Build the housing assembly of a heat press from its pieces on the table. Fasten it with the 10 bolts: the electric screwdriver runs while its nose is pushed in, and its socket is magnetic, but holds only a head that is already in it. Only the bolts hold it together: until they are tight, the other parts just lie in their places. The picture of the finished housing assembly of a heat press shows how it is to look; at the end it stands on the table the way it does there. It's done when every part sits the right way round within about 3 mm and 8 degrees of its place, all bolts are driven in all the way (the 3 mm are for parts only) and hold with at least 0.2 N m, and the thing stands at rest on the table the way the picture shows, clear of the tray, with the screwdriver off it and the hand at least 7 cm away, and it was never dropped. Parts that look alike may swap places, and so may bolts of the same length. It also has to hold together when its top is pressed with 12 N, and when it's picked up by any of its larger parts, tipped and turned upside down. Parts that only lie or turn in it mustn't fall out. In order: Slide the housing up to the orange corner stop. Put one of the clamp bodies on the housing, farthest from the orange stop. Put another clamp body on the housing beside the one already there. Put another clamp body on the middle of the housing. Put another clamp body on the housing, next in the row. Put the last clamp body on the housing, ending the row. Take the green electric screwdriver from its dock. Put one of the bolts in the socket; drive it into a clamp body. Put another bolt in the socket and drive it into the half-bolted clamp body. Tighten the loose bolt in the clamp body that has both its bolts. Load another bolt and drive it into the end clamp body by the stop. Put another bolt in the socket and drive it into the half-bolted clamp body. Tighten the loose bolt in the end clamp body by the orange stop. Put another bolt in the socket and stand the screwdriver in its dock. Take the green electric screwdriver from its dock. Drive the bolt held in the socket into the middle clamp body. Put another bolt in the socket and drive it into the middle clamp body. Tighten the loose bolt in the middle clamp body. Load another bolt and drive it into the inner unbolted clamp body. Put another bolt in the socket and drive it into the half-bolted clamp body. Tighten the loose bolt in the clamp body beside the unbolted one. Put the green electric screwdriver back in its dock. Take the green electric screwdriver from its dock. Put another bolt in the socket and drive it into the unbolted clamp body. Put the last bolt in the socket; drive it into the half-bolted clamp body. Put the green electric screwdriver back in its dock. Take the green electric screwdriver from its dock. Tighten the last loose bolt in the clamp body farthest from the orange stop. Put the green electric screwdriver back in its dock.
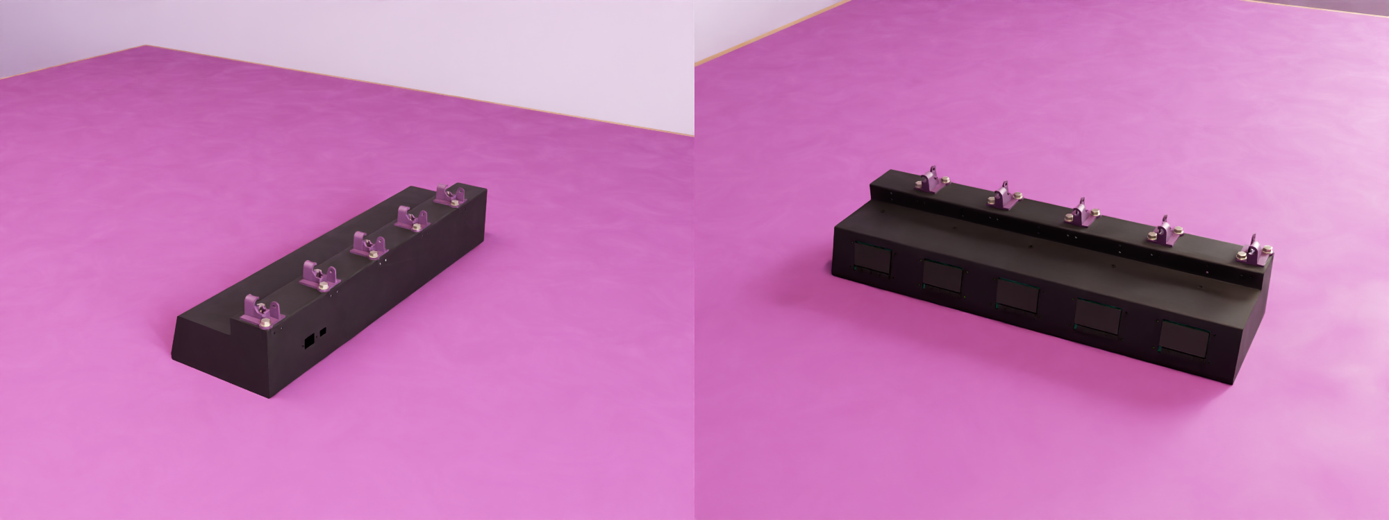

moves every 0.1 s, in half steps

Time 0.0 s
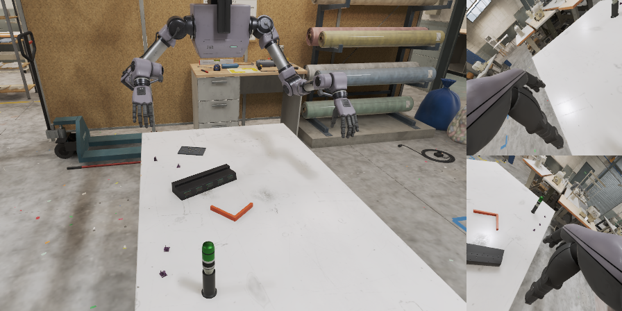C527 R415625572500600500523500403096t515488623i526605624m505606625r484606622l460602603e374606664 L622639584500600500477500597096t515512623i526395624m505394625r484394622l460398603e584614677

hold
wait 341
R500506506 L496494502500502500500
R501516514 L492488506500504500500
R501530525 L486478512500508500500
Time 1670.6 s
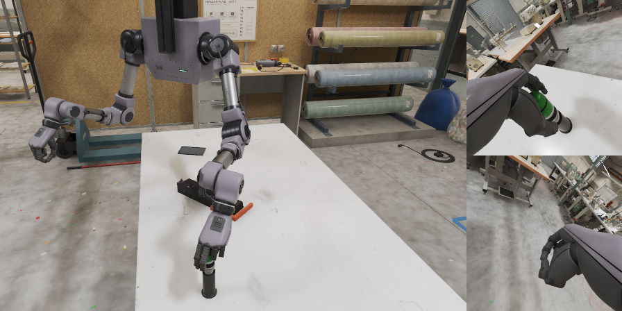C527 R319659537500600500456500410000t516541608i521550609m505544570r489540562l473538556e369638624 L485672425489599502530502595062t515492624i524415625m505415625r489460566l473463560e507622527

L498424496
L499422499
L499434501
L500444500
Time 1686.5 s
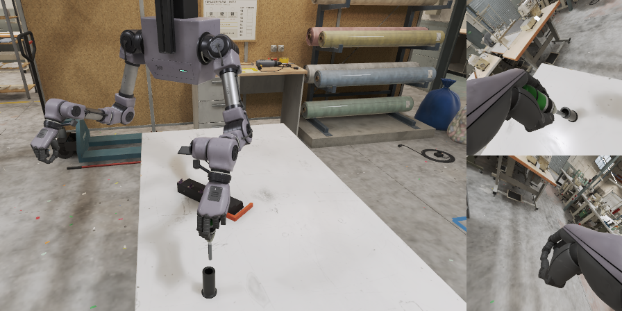C527 R321661538500600500467500406000t516541608i521550609m505544570r489540562l473538556e369638626 L488653430503600507528492596029t515475624i522431625m505431625r488457556l472460550e509622527

R532514507500466500500 L511500545
R532514507500462500500 L511500548501496501500
R529514507499462499500 L514502547501496501500
R527516508499462499500 L514504547
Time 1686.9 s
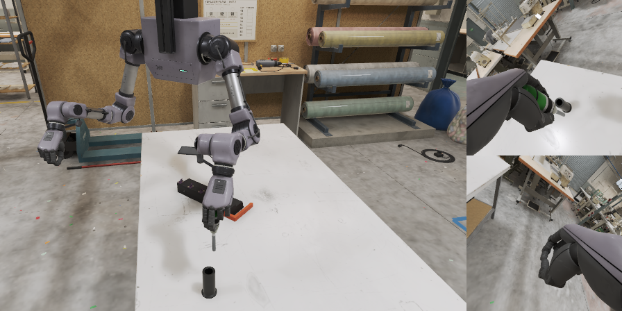C527 R328664539500600500493500400000t516541608i521550609m505544570r489540562l473538556e368638630 L490653440502600507525492597029t515475624i522431625m505431625r488457556l472460550e517625535

R529518510500462500500 L515504549500496500500
R530518508501462499500 L512504549t505467487
R530516506501464499500 L511506548501496501500
R530516506500464500500 L509506546501496501500
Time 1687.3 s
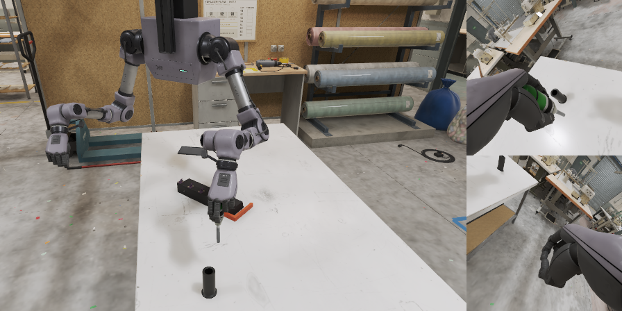C527 R334668541500600500521500402000t516541608i521550609m505544570r489540562l473538556e366637632 L493655451502600507522493597029t516475624i522431625m505431625r488457556l472460550e526627544

R532518507500462500500 L514504547501496501500t504466487
R533518505499462499500 L514502547m500519492
R533516503499464499500 L514500547500496500500
R531516504501464499500 L512498549500496500500
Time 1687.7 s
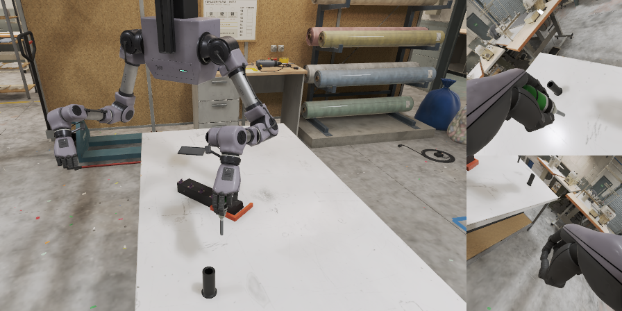C527 R341671542500600500548500412000t516541608i521550609m505544570r489540562l473538556e367637631 L496656461502600507519493598029t515475624i522431625m505431625r488457556l472460550e536625553

R531518504501462499500 L514498547501496501500
R530516503500464500500 L513498542m500518492
R527514503500468500500 L512498538501498501500t504467487
R521508503500476500500 L509498532500498500500
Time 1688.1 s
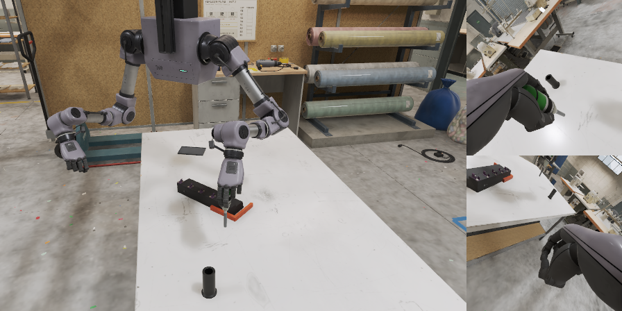C527 R348675543500600500569500428000t516541608i521550609m505544570r489540562l473538556e370638626 L498656471501600508517492598029t515475624i522431625m505431625r488457556l472460550e547620559

R513506504500484500500 L505500521500498500500
R507504504500490500500 L503500511
L502498504t504466487
hold
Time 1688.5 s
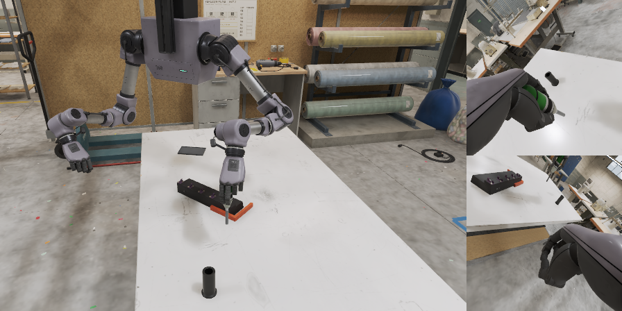C527 R350676544500600500575500434000t516541608i521550609m505544570r489540562l473538556e371638625 L499656474501600508516492598029t515475624i522431625m505431625r488457556l472460550e551617561

hold
hold
Lt505467487
hold
hold
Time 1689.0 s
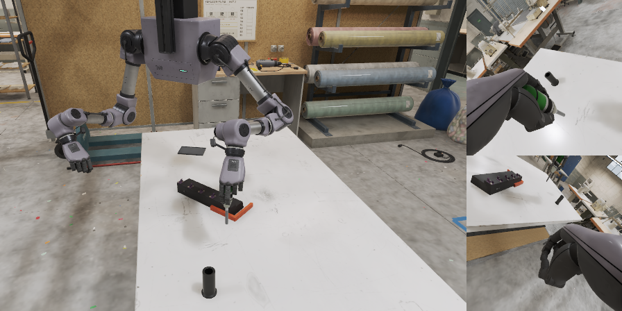C527 R350676544500600500575500434000t516541608i521550609m505544570r489540562l473538556e371638625 L499656474501600508516492598029t515475624i522431625m505432625r488457556l472460550e550617561

B497496499
Lt504466487 B492489498
B485482496
B479475494
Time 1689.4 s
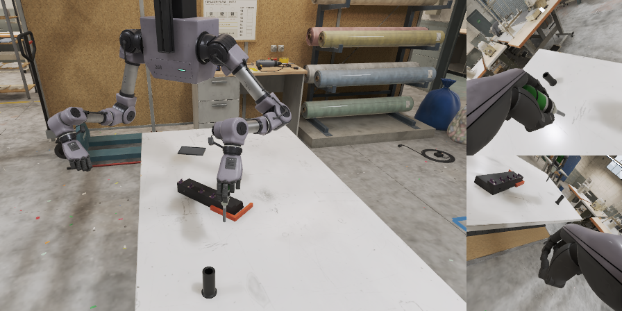C527 R347676549500600500575500434000t516541608i521550609m505544570r489540562l473538556e369638630 L496656478501600508517492598029t515475624i522431625m505431625r488457556l472460550e548617565

R500500503 B473468492
Lt504467487 B469461491
B465456490
B462453490
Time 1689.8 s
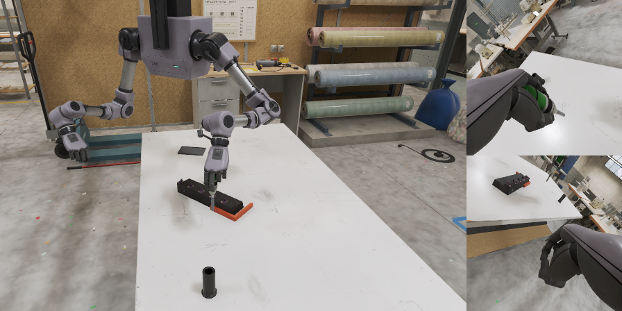C527 R337676571500600500573500432000t516541608i521550609m505544570r489540562l473538556e361638651 L484656496501600508519492598029t515475624i522431625m505431625r488457556l472460550e538617581

B459451489
B457448488
B457448488
B456447488
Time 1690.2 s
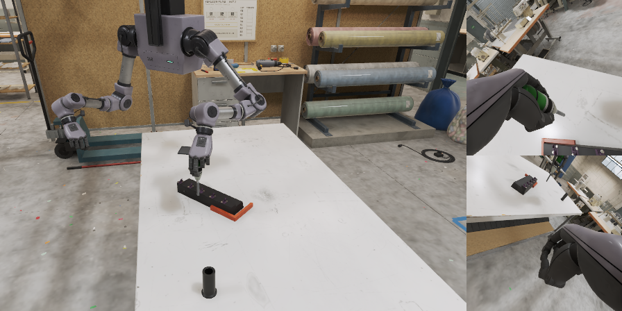C527 R324676601500600500570500429000t516541608i521550609m505544570r489540562l473538556e350638681 L468656522501600508523492597029t515475624i522431625m505431625r488457556l472460550e525617605

B458449488
B459450488
B463454490
B466458491
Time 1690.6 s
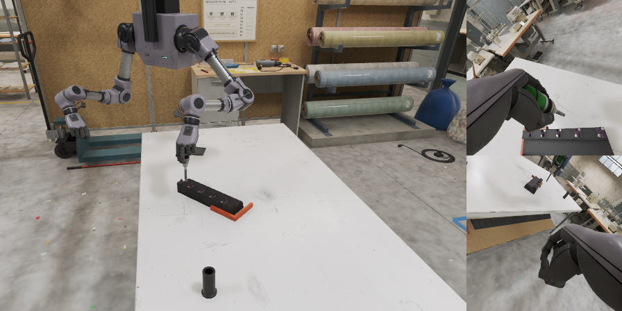C527 R312676632500600500568500427000t516541608i521550609m505544570r489540562l473538556e341638710 L453656547501600508526492596029t515475624i522431625m505431625r488457556l472460550e513617628

B471464492
B475470493
B480476494
B487484496
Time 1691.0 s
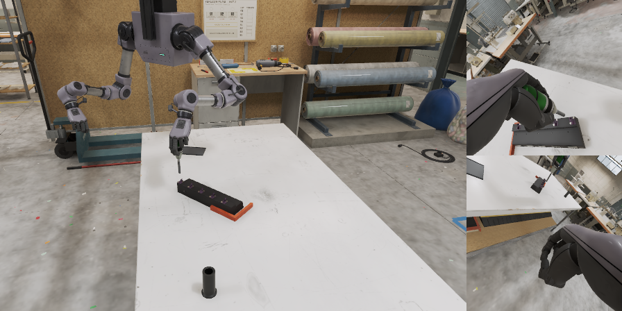C527 R305676651500600500566500425000t516541608i521550609m505544570r489540562l473538556e336638728 L445656563502600508528492596029t515475624i522431625m505432625r488457556l472460550e507617642

B493491498
hold
hold
hold
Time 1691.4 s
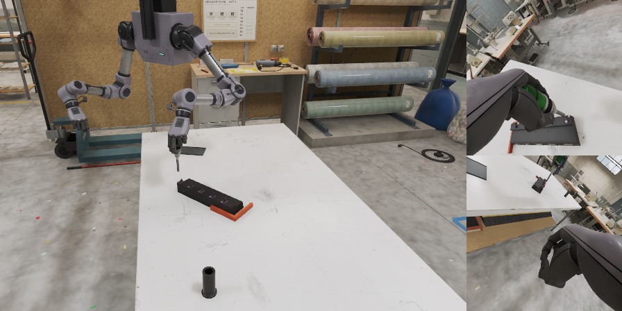C527 R304676653500600500566500425000t516541608i521550609m505544570r489540562l473538556e336638731 L444656565502600507528492596029t515475624i522431625m505431625r488457556l472460550e505617645

hold
hold
hold
hold
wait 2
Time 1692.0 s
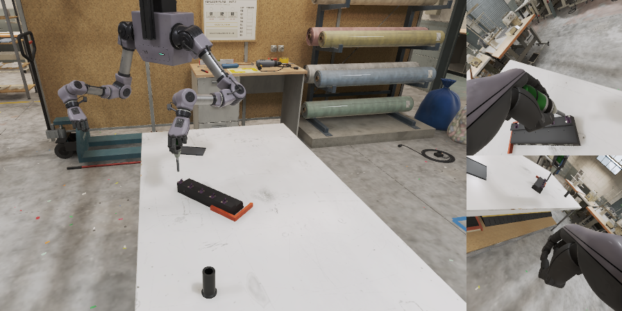C527 R304676653500600500566500425000t516541608i521550609m505544570r489540562l473538556e336638731 L443656565502600508528492596029t515475624i522431625m505432625r488457556l472460550e505617645

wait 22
Li498521493
hold
hold
hold
hold
hold
Lt504467488
hold
hold
hold
hold
hold
Lt504468488i499520493
hold
Lt504467488
Lt504465486i498522492m500520491
L500502500t505463485i498523492
L499510501
L499522501
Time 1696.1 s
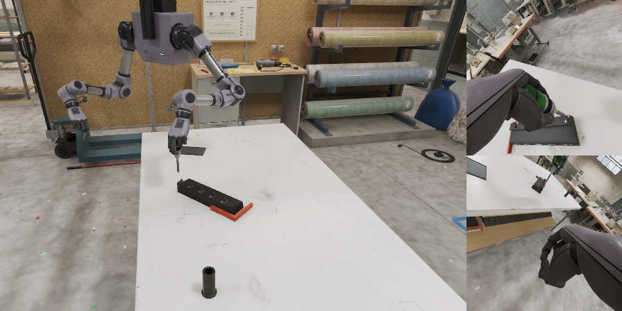C527 R304676653500600500566500425000t516541608i521550609m505544570r489540562l473538556e336638731 L443658565502600508528492596028t515475624i522431625m505432625r488457556l472460550e505618645

L499532499t505464485i498522492
L497536497t505465486
L497534497
L499526499
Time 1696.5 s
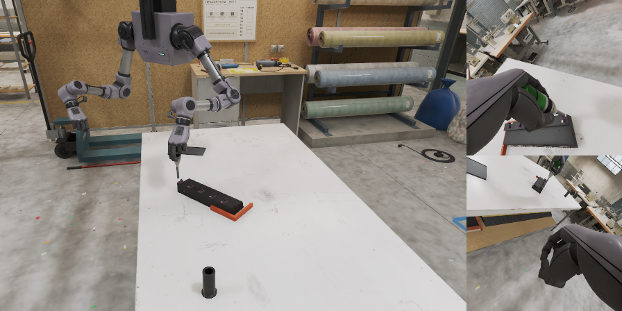C527 R304676653500600500566500425000t516541608i521550609m505544570r489540562l473538556e336638731 L443665565502600508528492596028t515475624i522431625m505432625r488457556l472460550e499624649

L501514499
L501506499t504464485
hold
hold
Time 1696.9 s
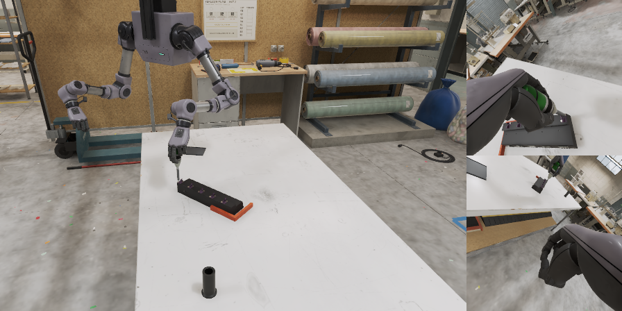C527 R304676653500600500566500425000t516541608i521550609m505544570r489540562l473538556e336638731 L443667565502600508528492596028t515474624i522431625m505432625r488457556l472460550e498625650

Lt505464485
Lt505464486
Lt505465486
Lt505466487
Li498521493m500519492
Lt505467487
hold
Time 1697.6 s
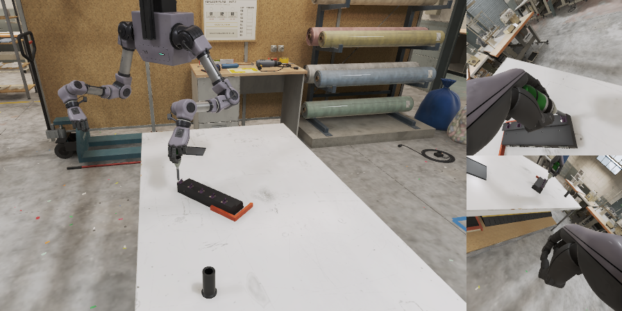C527 R304676653500600500566500425000t516541608i521550609m505544570r489540562l473538556e336638731 L443667565502600508528492596029t515475624i522431625m505432625r488457556l472460550e498625650

Lt504467488m500518492
hold
Lt504468488i499520493
hold
hold
Lt504467488i498521493
Lt504466487m500519492
hold
hold
Lt504467488
Lm500518492
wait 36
Lt505468488
hold
hold
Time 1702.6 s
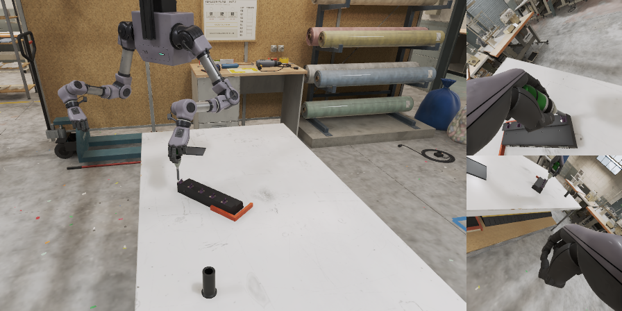C527 R304676653500600500566500425000t516541608i521550609m505544570r489540562l473538556e336638731 L443667565502600508528492596029t516475624i522431625m505432625r488457556l472460550e498625650

Lt504464486i498522492m500520491
Lt504463485i498523492
hold
hold
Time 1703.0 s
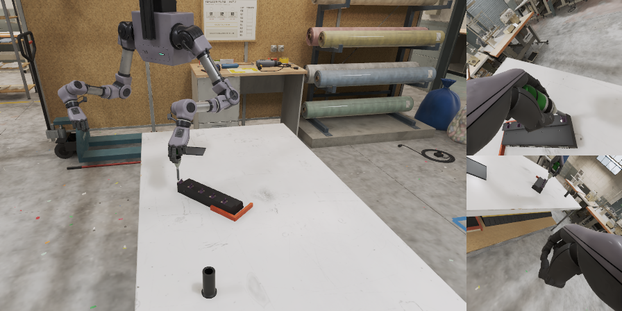C527 R304676653500600500566500425000t516541608i521550609m505544570r489540562l473538556e336638731 L443667565502600508528492596028t515475624i522431625m505432625r488457556l472460550e498625650

hold
Lt505464486
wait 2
Lt505465486i498522492
Lt505466487m500519491
Li498521493m500519492
Lt504465486i498522492m500520491
Lt504464486
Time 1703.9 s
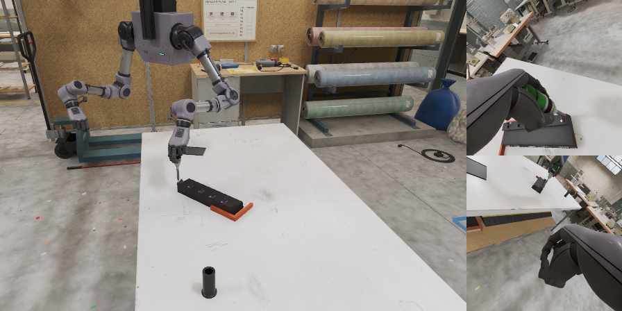C527 R304676653500600500566500425000t516541608i521550609m505544570r489540562l473538556e336638731 L443667565502600508528492596028t516475624i522431625m505432625r488457556l472460550e498625650

hold
hold
Lt505465486
Lt505466487m500519491
hold
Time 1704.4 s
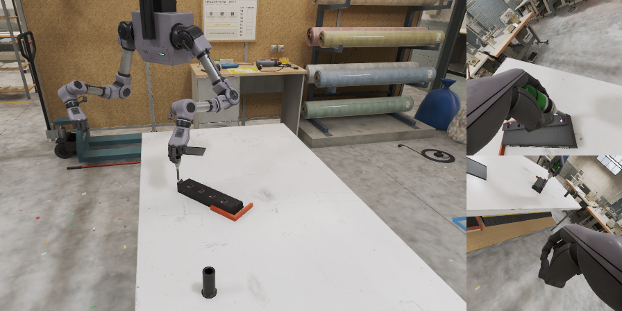C527 R304676653500600500566500425000t516541608i521550609m505544570r489540562l473538556e336638731 L443667565502600508528492596028t515475624i522431625m505432625r488457556l472460550e498625650

Lt504465486m500520491
Lt504464486i498523492
L499498499
L497500497
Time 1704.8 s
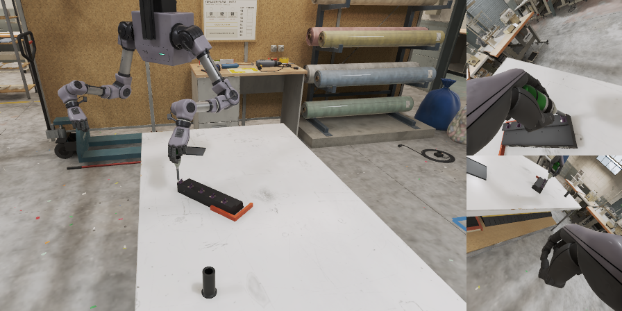C527 R304676653500600500566500425000t516541608i521550609m505544570r489540562l473538556e336638731 L443667565502600508528492596028t515475624i522431625m505432625r488457556l472460550e498625650

L496502499t505465486i498522492
L499504499t505466487m500519491
L500504500
L499502499t505465486m500520491
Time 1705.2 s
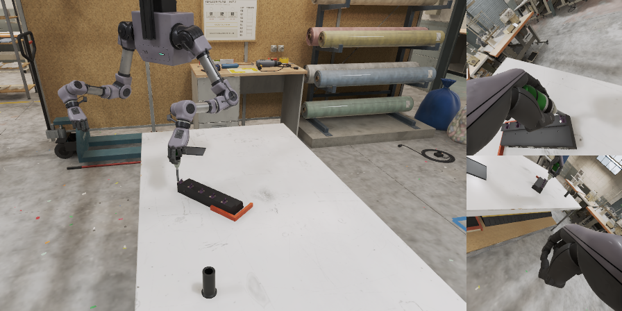C527 R304676653500600500566500425000t516541608i521550609m505544570r489540562l473538556e336638731 L442668565502600508528492596028t515475624i522431625m505432625r488457556l472460550e496626651

L500502500t504464486
L500504500i498523492
L501504501
L501504501t505465486i498522492
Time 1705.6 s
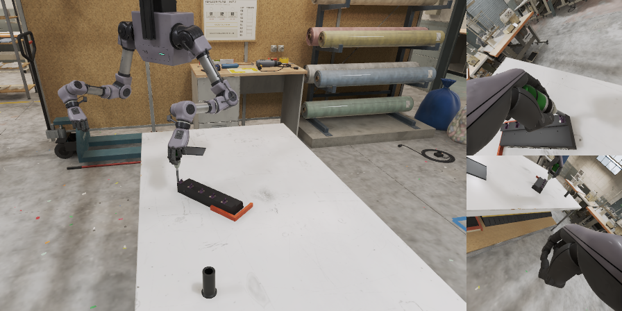C527 R304676653500600500566500425000t516541608i521550609m505544570r489540562l473538556e336638731 L442669565502600507528492596028t515475624i522431625m505432625r488457556l472460550e496627651

L501506501t505466487m500519491
L500510503
L500510503t505464486m500520491
L500510503t505463485i498523492
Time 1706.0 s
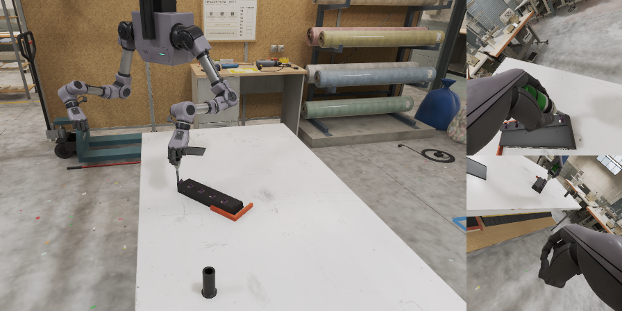C527 R304676653500600500566500425000t516541608i521550609m505544570r489540562l473538556e336638731 L442670565502600507528493596028t515475624i522431625m505432625r488457556l472460550e495627652

L500510503
L500510503
hold
L500508503
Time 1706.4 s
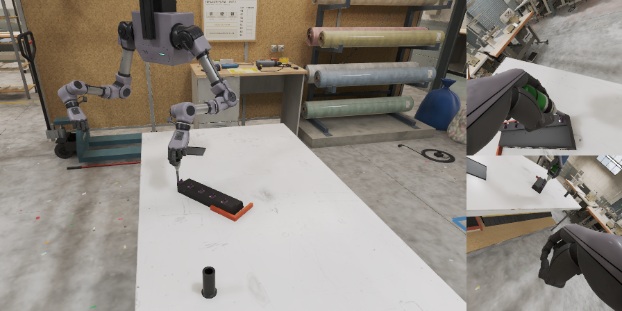C527 R304676653500600500566500425000t516541608i521550609m505544570r489540562l473538556e336638731 L442670565502600507528493596028t515475624i522431625m505432625r488457556l472460550e495627652

hold
hold
hold
hold
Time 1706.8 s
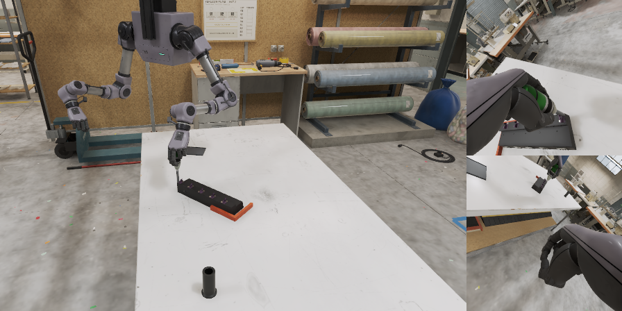C527 R304676653500600500566500425000t516541608i521550609m505544570r489540562l473538556e336638731 L442671565502600507528493596028t515475624i522431625m505432625r488457556l472460550e495627652

hold
Lt505464485
hold
Lt500463485
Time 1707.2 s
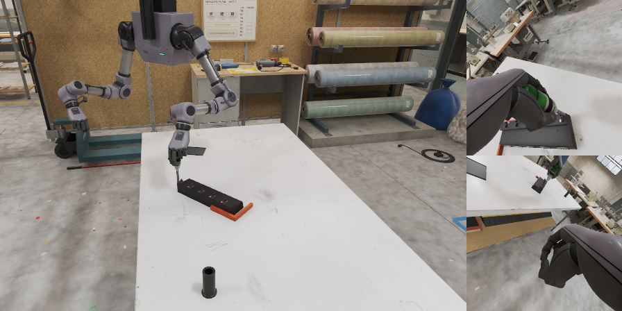C527 R304676653500600500566500425000t516541608i521550609m505544570r489540562l473538556e336638731 L443671565502600507528493596028t518475624i522431625m505433625r488457556l472460550e495628652

Lt499463485
hold
Lt501464486
Lt502465486i498522492m500518492
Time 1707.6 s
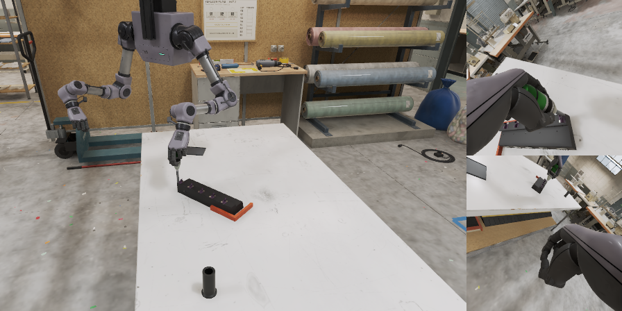C527 R304676653500600500566500425000t516541608i521550609m505544570r489540562l473538556e336638731 L442671565502600507528493596028t516475624i522431625m505433625r488457556l472460550e495627652

Lt502466487
Li499521492
Lt502465487i498522492
Lt503464486
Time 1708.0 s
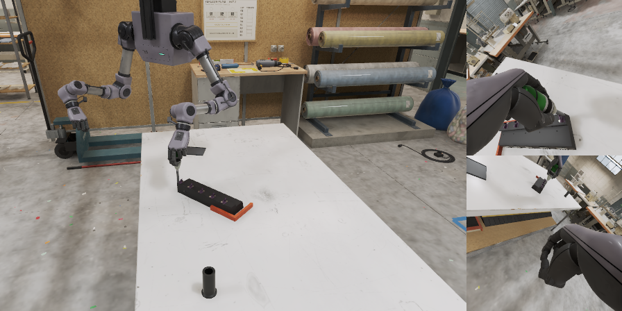C527 R304676653500600500566500425000t516541608i521550609m505544570r489540562l473538556e336638731 L442671565502600507528492596028t515475624i522432625m505433625r488457556l472460550e495627652

Lt503463485m500519491
Lt504464486m500518492
hold
hold
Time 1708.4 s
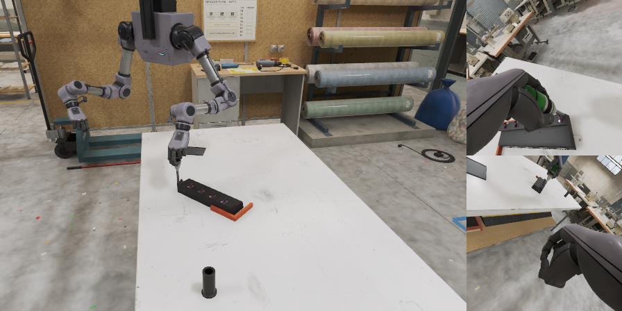C527 R304676653500600500566500425000t516541608i521550609m505544570r489540562l473538556e336638731 L442671565502600507528492596028t514475624i522432625m505433625r488457556l472460550e495627652

Lt504465487i499520493
hold
hold
hold
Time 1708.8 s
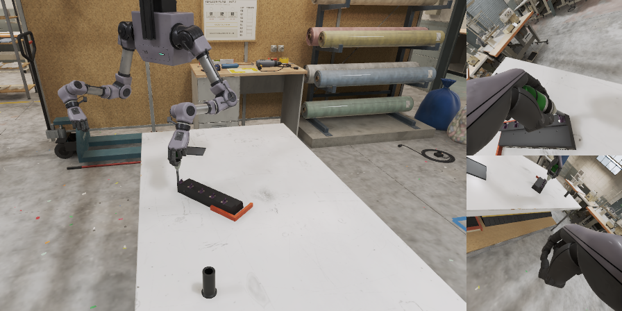C527 R304676653500600500566500425000t516541608i521550609m505544570r489540562l473538556e336638731 L442671565502600507528492596028t514475624i522432625m505433625r488457556l472460550e495627652

hold
hold
hold
hold
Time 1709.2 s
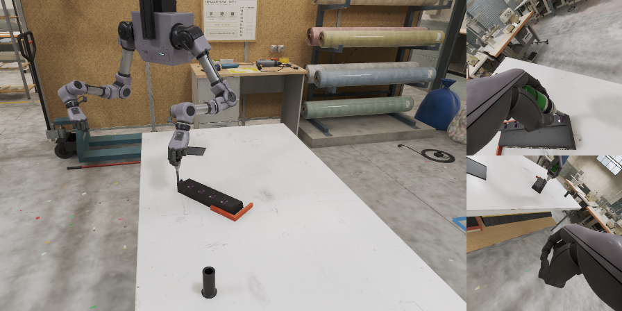C527 R304676653500600500566500425000t516541608i521550609m505544570r489540562l473538556e336638731 L442671565502600507528492596028t514475624i522432625m505433625r488457556l472460550e495627652

hold
hold
L500504503t505465487
L500502500
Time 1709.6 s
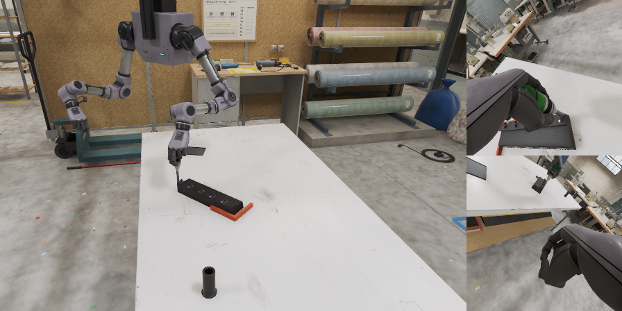C527 R304676653500600500566500425000t516541608i521550609m505544570r489540562l473538556e336638731 L442670565502600507528492596028t515475624i522432625m505433625r488457556l472460550e495627652

L500500500
L497498500
L493498502498500496500
L488500505495500490500
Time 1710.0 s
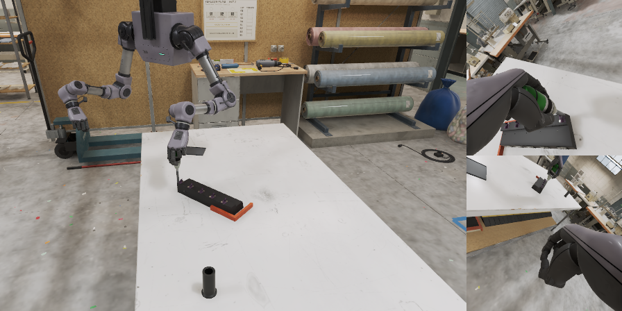C527 R304676653500600500566500425000t516541608i521550609m505544570r489540562l473538556e336638731 L442670565504600507528492596028t515475624i522432625m505433625r488457556l472460550e493628652

L482502508492500485500
L477502511489500479500m500517492
L474504514486500477500
L474506514487500475500
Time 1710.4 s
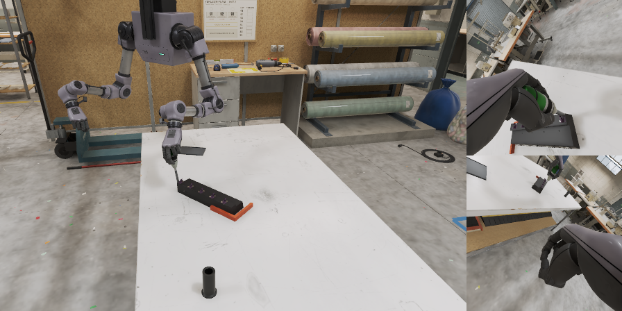C527 R304676653500600500566500425000t516541608i521550609m505544570r489540562l473538556e336638731 L438670567519598499527496596028t515475624i522432625m505433625r488457556l472460550e478637659

L475508513487500475500
L474510511487500475500m500518492
L478508510489500479500
L485506508491500483500
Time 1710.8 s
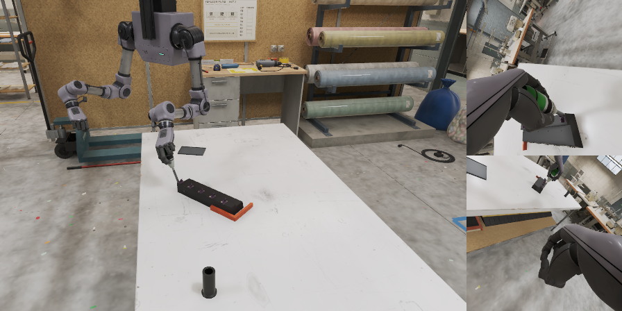C527 R304676653500600500566500425000t516541608i521550609m505544570r489540562l473538556e336638731 L433672569535593491526499596028t515475624i522432625m505433625r488457556l472460550e460641667

L490502505495502490500t505465486
L493498502
L496488502
L493480505t505462484i498522492m500519491
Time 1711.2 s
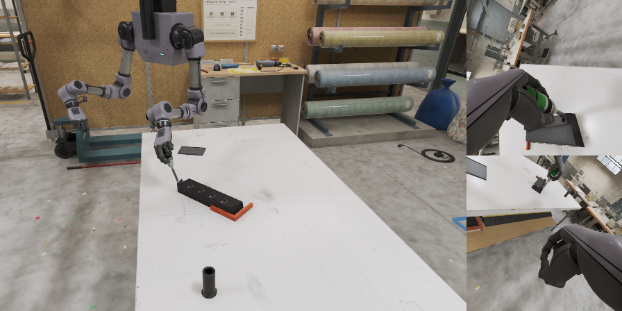C527 R304676653500600500566500425000t516541608i521550609m505544570r489540562l473538556e336638731 L432670570538592490527499596028t515475624i522432625m505433625r488457556l472460550e456641669

L492478503t505461484
L493482502
Lt505463484
Lt505464486m500519492
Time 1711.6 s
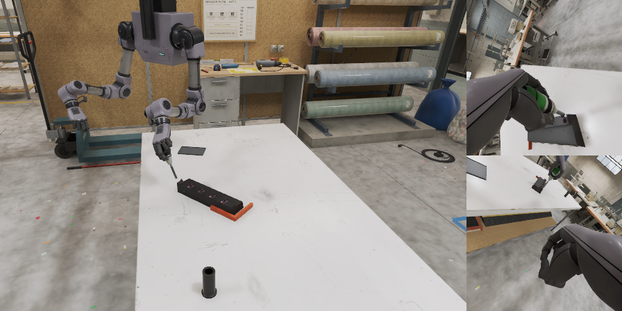C527 R304676653500600500566500425000t516541608i521550609m505544570r489540562l473538556e336638731 L431668571537592490527500596028t515475624i522432625m505433625r488457556l472460550e454641669

Li499521493m500518492
Lt504465486
Lt504466487i499520493m500517492
Lt504467488m500517493
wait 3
Li499519494
Lt504468489
hold
hold
Lm500516493
Lt504467488
Lt504465487i499521493m500518492
Lt504463485i499522492m500519491
Lt505462484
hold
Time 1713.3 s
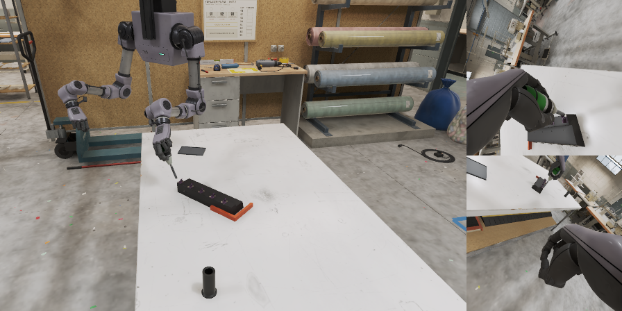C527 R304676653500600500566500425000t516541608i521550609m505544570r489540562l473538556e336638731 L431668571537592490527500596028t515475624i522432625m505432625r488457556l472460550e454641669

hold
hold
Lt505463485
Lt504464486m500519492
Lt504465487i499521493m500518492
Lt504466487i499520493
Lt504467488m500517493
Lt504468488
hold
Li499519494
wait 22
Lt504468489
hold
hold
Li499519494m500516493
Li499519494
Lt504467488m500517493
Li499520493
Lt504464486i499521493m500518492
Lt505463485m500519491
Li499522492
hold
hold
hold
hold
hold
Lt504464486i499521493
Lt504465486i499521493m500518492
hold
Lt504466487i499520493
Li499520493
Li499520493
Li499520493m500517492
Li499520493
Li499520493
Li499520493
Li499520493
Li499520493
Li499520493
Li499520493
Li499520493
Li499520493
Li499520493
Li499520493
Li499520493
Li499520493
Li499520493
Li499520493
Li499520493
Li499520493
Li499520493
Li499520493
Li499520493
Li499520493
Li499520493
Li499520493
Li499520493
Li499520493
Li499520493
Li499520493
Li499520493
Li499520493
Li499520493
Li499520493
Li499520493
Li499520493
Li499520493
Li499520493
Li499520493
Li499520493
Li499520493
Li499520493
Li499520493
Li499520493
Li499520493
Li499520493
Li499520493
Li499520493
Li499520493
Li499520493
Li499520493
Li499520493
Li499520493
Li499520493
Li499520493
Li499520493
Li499520493
Li499520493
Li499520493
Li499520493
Li499520493
Li499520493
Li499520493
Li499520493
Li499520493
Li499520493
Li499520493
Li499520493
Li499520493
Li499520493
Li499520493
Li499520493
Li499520493
Li499520493
Li499520493
Li499520493
Li499520493
Li499520493
Li499520493
Li499520493
Li499520493
Li499520493
Li499520493
Li499520493
Li499520493
Li499520493
Li499520493
Li499520493
Li499520493
Li499520493
Li499520493
Li499520493
Li499520493
Li499520493
Li499520493
Li499520493
Li499520493
Li499520493
Li499520493
Li499520493
Li499520493
Li499520493
Li499520493
Li499520493
Li499520493
Li499520493
Li499520493
Li499520493
Li499520493
Li499520493
Li499520493
Li499520493
Li499520493
Li499520493
Li499520493
Li499520493
Li499520493
Li499520493
Li499520493
R497498500500504500500 L501494496i499520493
R494496500500508500500 L504488490501498501500i499520493
R487494499500514500500 L507476480502498504500i499520493
